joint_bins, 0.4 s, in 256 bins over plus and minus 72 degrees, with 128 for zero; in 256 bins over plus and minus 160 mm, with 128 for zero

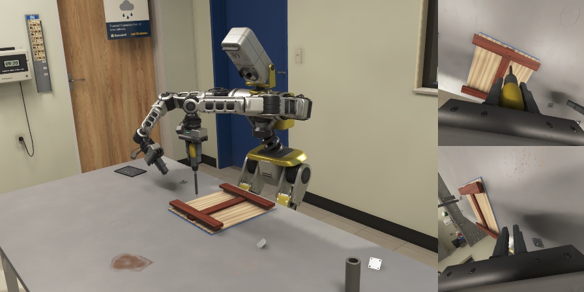R joints 88 67 -111 90 -39 58 4, 435 -255 846, 0 73 -69, -10 -68 -72, 11. L joints 104 11 -97 59 -76 93 47, 549 64 997, 1 -1 -100, 0 -100 1, 34. Torso joints 358. Base. Camera 1685 1253 1529, -70 -65 -29, -67 74 -5

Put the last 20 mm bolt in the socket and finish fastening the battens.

142 132 117 120 108 138 191 25 124 125 126 116 126 126 119 57 128 128 128 128
